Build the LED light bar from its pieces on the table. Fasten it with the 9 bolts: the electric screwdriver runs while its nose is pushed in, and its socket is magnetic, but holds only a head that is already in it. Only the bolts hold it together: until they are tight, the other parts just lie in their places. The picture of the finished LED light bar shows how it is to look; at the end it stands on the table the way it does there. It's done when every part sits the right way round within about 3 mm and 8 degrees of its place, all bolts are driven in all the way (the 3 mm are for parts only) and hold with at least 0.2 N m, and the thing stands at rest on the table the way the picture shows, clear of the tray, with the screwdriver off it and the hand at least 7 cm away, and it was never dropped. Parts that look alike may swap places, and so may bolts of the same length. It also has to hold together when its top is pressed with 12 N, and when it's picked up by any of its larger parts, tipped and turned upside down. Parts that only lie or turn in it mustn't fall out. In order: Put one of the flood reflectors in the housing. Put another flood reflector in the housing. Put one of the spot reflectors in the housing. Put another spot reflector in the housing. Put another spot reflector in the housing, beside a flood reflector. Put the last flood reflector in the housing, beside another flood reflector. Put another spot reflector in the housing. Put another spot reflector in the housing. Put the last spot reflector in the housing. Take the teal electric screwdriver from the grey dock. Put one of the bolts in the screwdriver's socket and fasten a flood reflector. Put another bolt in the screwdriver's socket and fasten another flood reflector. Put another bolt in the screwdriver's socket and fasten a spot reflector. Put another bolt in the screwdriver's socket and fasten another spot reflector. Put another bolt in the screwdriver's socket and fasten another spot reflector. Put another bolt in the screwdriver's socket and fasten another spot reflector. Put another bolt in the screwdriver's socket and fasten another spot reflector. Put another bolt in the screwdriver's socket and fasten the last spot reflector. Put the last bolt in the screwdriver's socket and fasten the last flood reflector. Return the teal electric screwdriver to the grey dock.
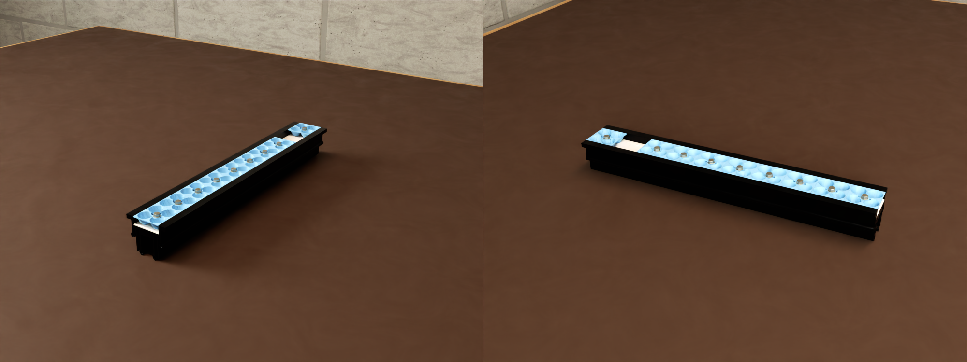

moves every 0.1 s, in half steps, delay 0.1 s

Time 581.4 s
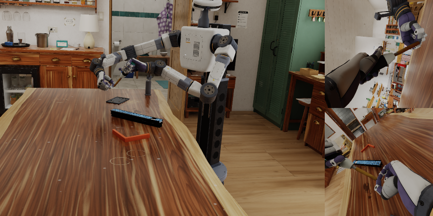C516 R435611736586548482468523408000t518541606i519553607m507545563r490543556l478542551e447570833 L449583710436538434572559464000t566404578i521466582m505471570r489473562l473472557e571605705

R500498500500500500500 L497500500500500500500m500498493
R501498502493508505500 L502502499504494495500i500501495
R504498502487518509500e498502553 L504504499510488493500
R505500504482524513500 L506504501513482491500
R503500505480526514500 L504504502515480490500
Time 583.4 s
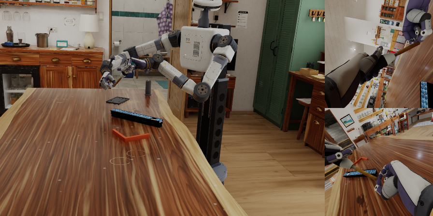C516 R435611735569552450442499418000t518540606i519553607m507545563r490543556l478542551e449574853 L452585709455555429584553489000t566404578i521467582m505472569r489474562l473472557e563606712

hold
R498502501500500500500 L502496499
hold
hold
hold
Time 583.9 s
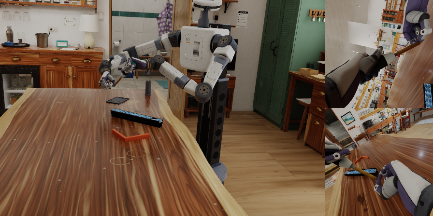C516 R435611735570552452443500417000t519540606i519552607m507545563r490543556l478542551e449574852 L452584709453553430582555486000t566404578i521467582m506472569r489474562l473472557e565606711

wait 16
Rt500506496
hold
hold
hold
hold
hold
hold
hold
Rt499506496
hold
hold
hold
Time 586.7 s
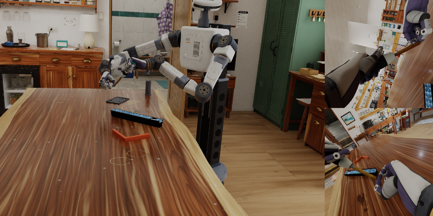C516 R435611735570552452443500418000t519540606i519553607m507545563r490543556l478542551e449574852 L452584709453553430582555486000t566404578i521467582m506472569r489474562l473472557e565606711

Rt500503498i500498499
Rt501500500i500499500
Rt501498500i500502500
Rt500495500i499504500
Rt499489500i498512500m500500502r500499502l500499501
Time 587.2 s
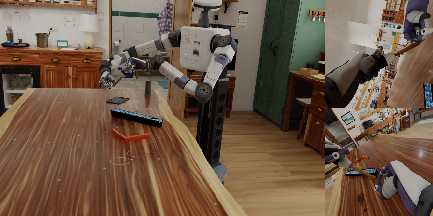C516 R435611735570552452443500418000t519539606i519553608m507545563r490543556l478542551e449574852 L452584709453553430582555486000t566404578i521467582m506472569r489474562l473472557e565606711

Rt498485500i497519500m500499507r501497503l501498505
Rt498486500i498515500m500498507r500499505l500498504
Rm499499508r500499503l501498506
Rr500500502
Rr500501504l501499504
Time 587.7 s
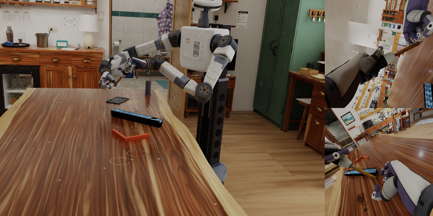C516 R435611735570552452443500418021t517522606i517572608m506543572r490541561l478539556e449574852 L452584709453553430582555486000t566404578i521467582m506472569r489474562l473472557e565606711

Rm500500502r500500504l500500502
hold
hold
Rr500499501 L502496499
L507492495
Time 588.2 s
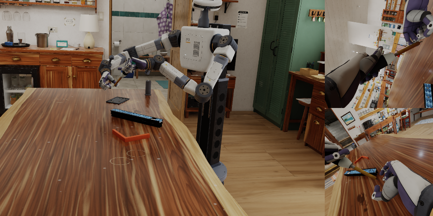C516 R435611735570552452443500418021t517522606i517572608m506543574r490541565l478539559e449574852 L452584709453553430582555486000t566404578i521467582m506472569r489474562l473472557e565606711

Rr500499501 L511486492
R505504487501500502500r500500501 L514484485499498496500
R512508462503498505500e493494466 L511486477496496488500
R520514434506496508500 L507494461489494478500
R526518413506496513500 L503504442484490467500
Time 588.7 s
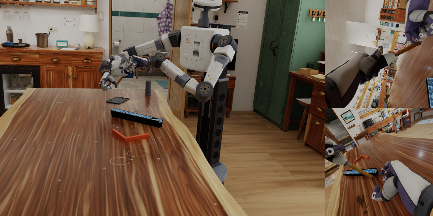C516 R436612730570554453444500417021t517522606i517572608m506543574r490540566l478539559e449573849 L455581705457554427585550486000t566404578i521467582m506472569r489474562l473472557e565604709

R531524402508496511500 L501510428478488459500
R531522399508496511500e504492402 L500514424476486456500
R532524401508496514500 L500518421476484453500
R530526405508496514500 L501520423476484453500
R528534416506496513500 L501524433480488458500
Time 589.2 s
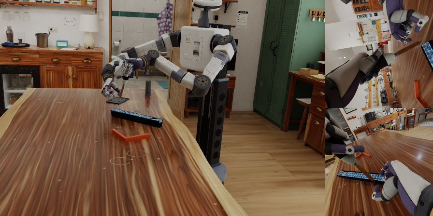C516 R445619703565565461448500414021t517522606i517572608m506543574r490540566l478539559e450573820 L456586683490546412599507492000t566404578i521467582m506472569r489474562l473472557e558592700

R524542431504498509500 L502532447485490469500
R518540453503500508500 L501532467490494480500
R511532470 L500524480495496489500
R504518485502500503500 L499512491498498494500
R501508494
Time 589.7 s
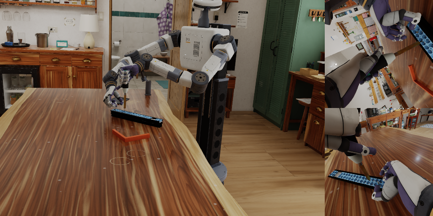C516 R449628692562570464449500414021t517522606i517572608m506543574r490540566l478539559e456576806 L457592674503538408599489498000t566404578i521467582m506472569r489474562l473472557e556589699

hold
R500500500
hold
hold
hold
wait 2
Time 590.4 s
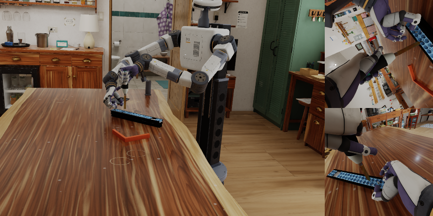C516 R449629691562570464450500414021t517522606i517572608m506543574r490540566l478539559e457576805 L457592674503538408599488498000t566404578i521467582m506472569r489474562l473472557e556589699

hold
hold
hold
hold
hold
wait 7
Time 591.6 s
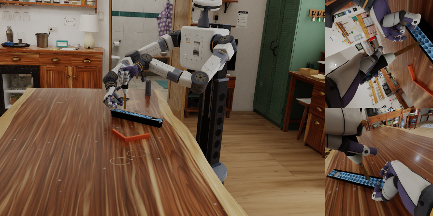C516 R449629691562570464450500414021t517522606i517572608m506543574r490540566l478539559e457576805 L457592674503538408599488498000t566404578i521467582m506472569r489474562l473472557e556589699

hold
hold
hold
hold
hold
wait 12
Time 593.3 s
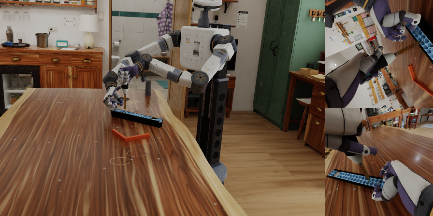C516 R449629691562570464450500414021t517522606i517572608m506543574r490540566l478539559e457576805 L457592674503538408599488498000t566404578i521467582m506472569r489474562l473472557e556589699

hold
hold
hold
hold
hold
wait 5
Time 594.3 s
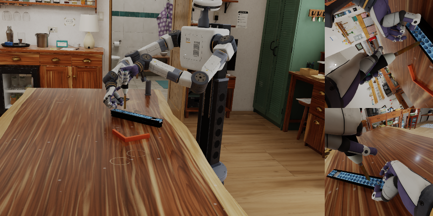C516 R449629691562570464450500414021t517522606i517572608m506543574r490540566l478539559e457576805 L457592674503538408599488498000t566404578i521467582m506472569r489474562l473472557e556589699

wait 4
L500500500
L497504500
L497506500
L497506500
L500506500
L501506502
L501504502
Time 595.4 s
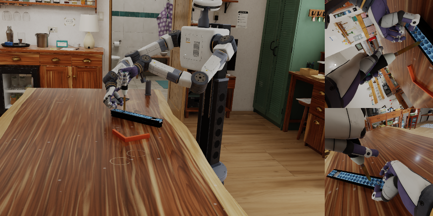C516 R449629691562570464450500414021t517522606i517572608m506543574r490540566l478539559e457576805 L456594674503538408599488498000t566404578i521467582m506472569r489474562l473472557e556589700

L501502502
hold
L502500499
hold
L500502497
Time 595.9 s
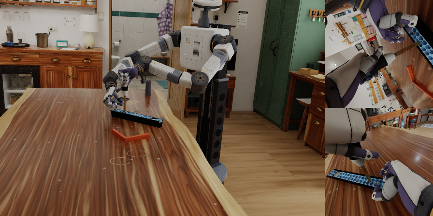C516 R449629691562570464450500414021t517522606i517572608m506543574r490540566l478539559e457576805 L456595674503538408599488498000t566404578i521467582m506472569r489474562l473472557e556590700

L499502498
L498502501
L498500504
L501500504
L502500503
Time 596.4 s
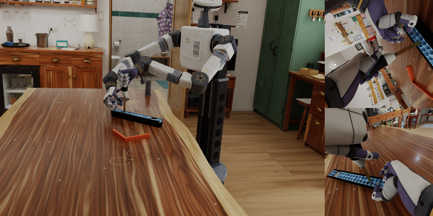C516 R449629691562570464450500414021t517522606i517572608m506543574r490540566l478539559e457576805 L456596674503539408599488498000t566404578i521467582m506472569r489474562l473472557e556590700

L506502501
L503502498
L502502496
L498502497
L496502498
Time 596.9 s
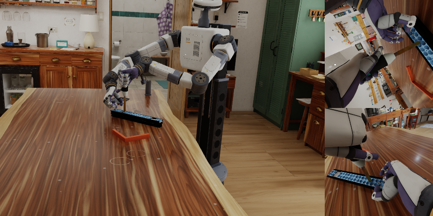C516 R449628691562570464450500414021t517522606i517572608m506543574r490540566l478539559e457576805 L456596674503539408599489498000t566404578i521467582m506472569r489474562l473472557e557590700

L496502501
L498500504
L499500506
L503500505
L504500502
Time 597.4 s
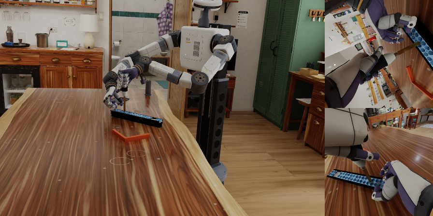C516 R449629691562570464450500414021t517522606i517572608m506543574r490540566l478539559e457576805 L456596674503539408599488498000t566404578i521467582m506472569r489474562l473472556e556590700

L500500497
hold
hold
hold
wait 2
Le496554557
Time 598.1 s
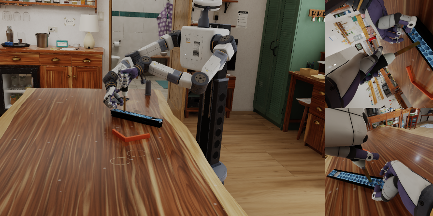C516 R449628691562570464450500414021t517522606i517572608m506543574r490540566l478539559e457576805 L456596674503539408599488498000t566404578i521467582m506472569r489474562l473472556e556590700

hold
L501502502
hold
hold
hold
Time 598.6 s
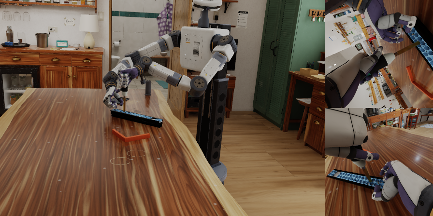C516 R448628691561570464450500414021t517522606i517572608m506543574r490540566l478539559e457576805 L456596674503539408599488498000t566404578i521467582m506472569r489474562l473472556e555597707

hold
hold
hold
hold
L500498500
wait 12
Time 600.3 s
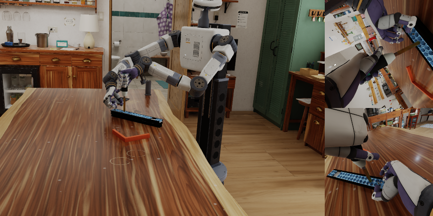C516 R449629691562570464450500414021t517522606i517572608m506543574r490540566l478539559e457576805 L456596674503539408599488498000t566404578i521467582m506472569r489474562l473472556e555597707

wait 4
L502500503
hold
L504502499
L502502496
L498502494
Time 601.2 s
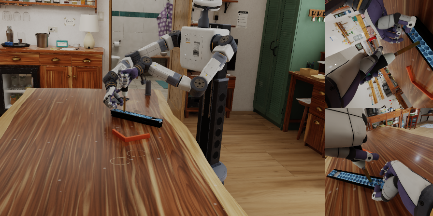C516 R449628691562570464450500414021t517522606i517572608m506543574r490540566l478539559e457576805 L456596674503538408599489498000t566404578i521467582m506472569r489474562l473472556e556597707

L495502496
L494502499
L497500502m500497493
L501500504i500501495
L505500507
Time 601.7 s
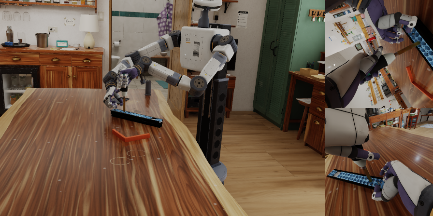C516 R449628691562570464450500414021t517522606i517572608m506543574r490540566l478539559e457576805 L456596674503539408599488498000t566404578i521467582m506472569r489474562l473472556e555597707

L505500504
L504498499
L500498497
L498500497
hold
